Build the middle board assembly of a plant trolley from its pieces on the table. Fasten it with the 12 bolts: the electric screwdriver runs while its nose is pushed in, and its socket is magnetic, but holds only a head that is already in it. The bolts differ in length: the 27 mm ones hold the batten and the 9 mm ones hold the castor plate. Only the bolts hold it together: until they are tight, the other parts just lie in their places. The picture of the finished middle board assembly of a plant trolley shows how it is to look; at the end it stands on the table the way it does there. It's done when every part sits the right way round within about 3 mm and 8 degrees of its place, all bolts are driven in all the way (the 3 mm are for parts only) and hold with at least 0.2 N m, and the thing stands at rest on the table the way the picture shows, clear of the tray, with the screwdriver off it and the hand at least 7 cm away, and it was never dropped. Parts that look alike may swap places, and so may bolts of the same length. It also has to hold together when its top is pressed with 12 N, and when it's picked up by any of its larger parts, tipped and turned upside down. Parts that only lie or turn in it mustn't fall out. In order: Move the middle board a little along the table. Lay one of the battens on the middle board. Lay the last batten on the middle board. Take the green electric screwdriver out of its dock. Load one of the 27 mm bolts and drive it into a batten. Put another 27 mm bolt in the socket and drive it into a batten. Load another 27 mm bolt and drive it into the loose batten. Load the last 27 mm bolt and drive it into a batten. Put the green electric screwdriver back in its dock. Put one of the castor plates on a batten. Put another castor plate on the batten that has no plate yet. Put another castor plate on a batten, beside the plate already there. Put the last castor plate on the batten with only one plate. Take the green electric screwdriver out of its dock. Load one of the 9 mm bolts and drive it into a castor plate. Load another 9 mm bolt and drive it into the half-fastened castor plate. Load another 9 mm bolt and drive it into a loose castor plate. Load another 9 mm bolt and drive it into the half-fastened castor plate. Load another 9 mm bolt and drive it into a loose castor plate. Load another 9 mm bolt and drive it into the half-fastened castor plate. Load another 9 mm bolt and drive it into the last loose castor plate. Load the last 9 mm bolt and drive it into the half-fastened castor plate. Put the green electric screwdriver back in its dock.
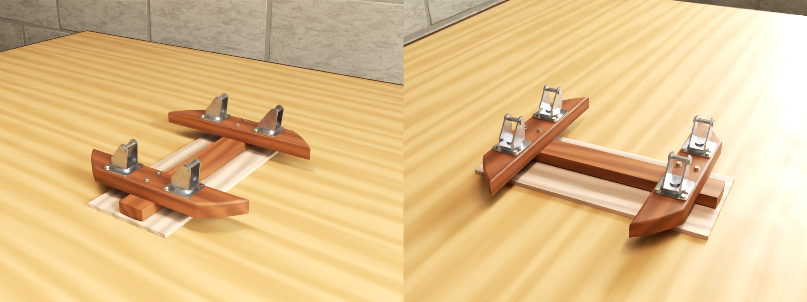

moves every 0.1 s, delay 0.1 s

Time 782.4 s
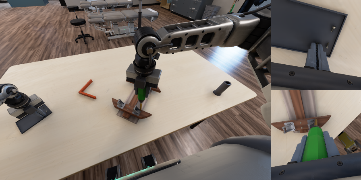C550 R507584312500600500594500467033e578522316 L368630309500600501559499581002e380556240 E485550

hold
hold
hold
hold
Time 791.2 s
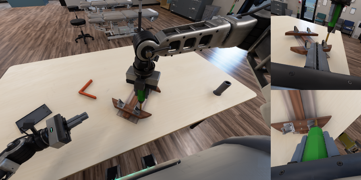C550 R507586312500600500594500467033e578522316 L449595294581500559559500419002e391574194 E485550

hold
hold
hold
hold
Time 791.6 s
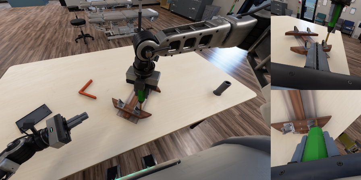C550 R507586312500600500594500467033e578522316 L449595294581500559559500419002e391574194 E485550

hold
hold
hold
hold
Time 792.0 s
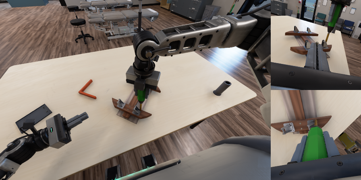C550 R507586312500600500594500467033e578522316 L449595294581500559559500419002e391574194 E485550

hold
hold
hold
hold
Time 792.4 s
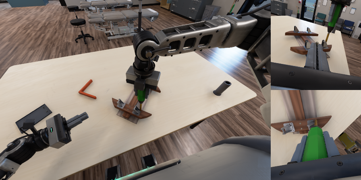C550 R507586312500600500594500467033e578522316 L449595294581500559559500419002e391574194 E485550

hold
hold
R500504500
R500500500500498500500
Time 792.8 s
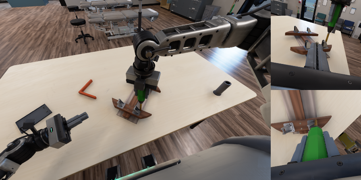C550 R507586312500600500594500467033e578522316 L449595294581500559559500419002e391574194 E485550

R500497502498496500500
R498498507493497499500
R496501514488499497500
R494502518485500495500
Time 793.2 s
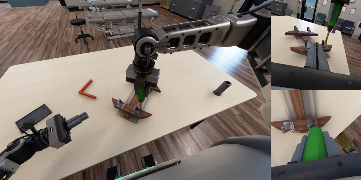C550 R506585313501600496595498470033e577522316 L449595294581500559559500419002e391574194 E485550

R493503519484500494500
R494504520484500494500
R495503518485500495500
R496498512490500497500
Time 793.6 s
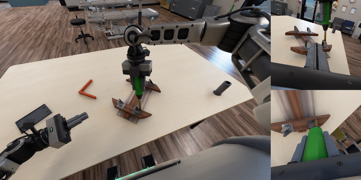C551 R503586322510594469594481473033e565527320 L449595294581500559559500419002e391574193 E485550

R497494506495500498500
R498494502498500499500
hold
hold
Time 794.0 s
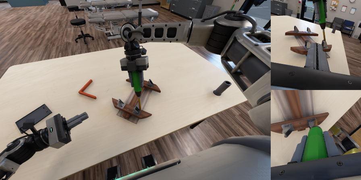C550 R502585325513591462594476475033e562527320 L449595294581500559559500419002e391574193 E485550

hold
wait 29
R500498500
R501495499501500501500
R502491497503500501500
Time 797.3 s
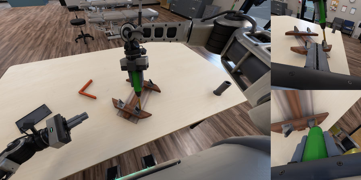C550 R502585325513592462594476475033e562527320 L449595294581500559559500419002e391574193 E485550

R503484493506500502500
R502478490508499503500
R499474487509499503500
R494473486509498503500
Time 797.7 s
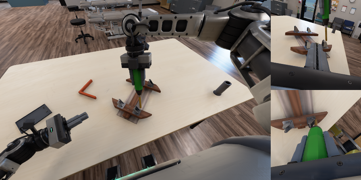C551 R503577321509596473595484473033e568521319 L449595294581500559559500419002e391574193 E485550

R486474484509496503500
R478476482507495503500
R468479480506493503500
R462481479505491503500
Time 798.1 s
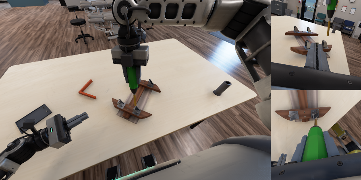C550 R494567313506599485597491479033e563515319 L449595294581500559559500419002e391574193 E485550

R459482479505490503500e462483499
R458481479504490503500
R459481478504491503500
R460481478504491503500
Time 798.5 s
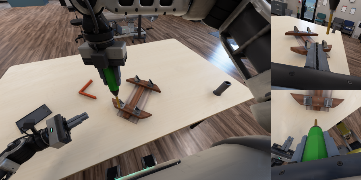C550 R478560305504600492600495491033e550510318 L449595294581500559559500419002e391574193 E485550

R460482479505491503500
R460485480504491502500
R462489482503493502500
R466493485502495502500
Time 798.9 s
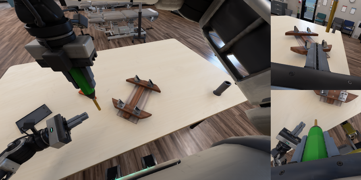C550 R459553295501600499600499505033e528504312 L449595294581500559559500419002e391574193 E485550

R472498489
R478502493501499501500
R486503496
R493503498
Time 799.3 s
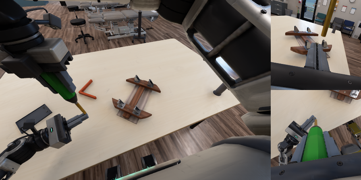C550 R449554291500600500600500508033e519504308 L449595294581500559559500419002e391574193 E485550

R498501499
hold
hold
hold
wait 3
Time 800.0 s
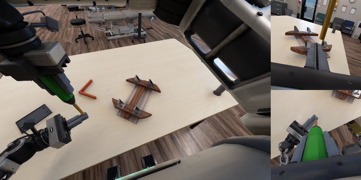C550 R449554291500600500600500508033e519504307 L449595294581500559559500419002e391574193 E485550

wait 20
R500499501
R500501502
R500502503
R500503504
R500503504 L500499500
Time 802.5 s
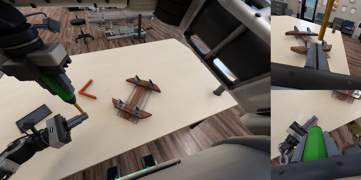C550 R449555292500600500600500508033e519505308 L449595294581500559559500419002e391574193 E485550

R500503502
R500502501
R501501500
R501500500
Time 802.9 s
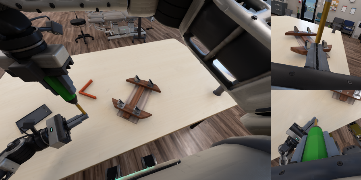C550 R449557293500600500600500508033e519506308 L449595294581500559559500419002e391574193 E485550

R500500501
R500500500
R500500499
hold
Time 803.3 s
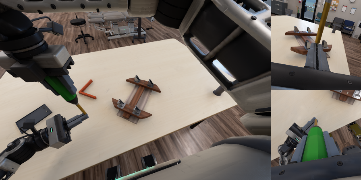C550 R449557293500600500600500508033e519506308 L449595294581500559559500419002e391574193 E485550

R501500500
R501501501500505500500
R500502500500514500500
R500503500500521500500
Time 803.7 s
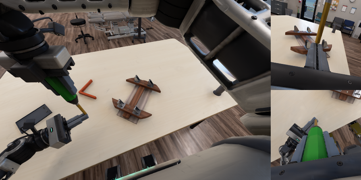C550 R449557293500600500600500502033e519506308 L449595294581501559559500419002e391574193 E485550

R500504500500525500500
R500503500500514500500
R500502500500488500500
R500502500501467500500
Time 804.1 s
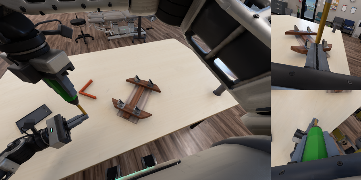C550 R449558293500600500598500479033e519505308 L449595294581501559559500419002e390574193 E485550

R500502500501458500500
R500502500500457500500
R500502500500457500500
R500502500500457500500
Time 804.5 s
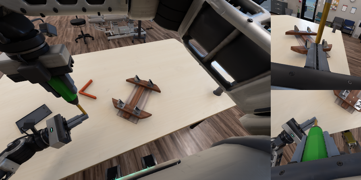C550 R449558293500600500589500545033e519508309 L449595294581501559559500419002e391574193 E485550

R500502500501457500500
R500502500501457501500
R500502500500457501500
R500502500500457500500
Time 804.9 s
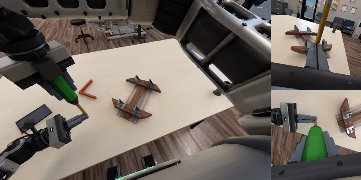C550 R449558293499600500546500589033e519510310 L449595294581501559559500419001e391574193 E485550

R500503500500457500500
R500502500500465500500
R500499500500481501500
R500498500
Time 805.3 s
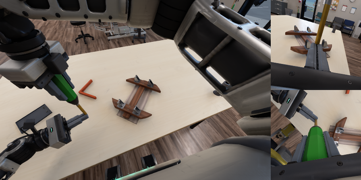C550 R449558293500600500501500600033e519512310 L449595294581501559559500419001e391574193 E485550

hold
R499499499
hold
hold
